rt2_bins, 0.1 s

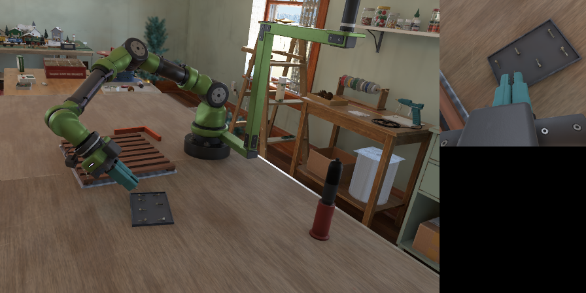R 354 263 55, -67 26 -70, 51 84 -17, 6. Camera 584 1042 476, -49 -80 -36, -87 48 11

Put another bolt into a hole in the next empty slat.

0 134 113 131 106 128 103 255
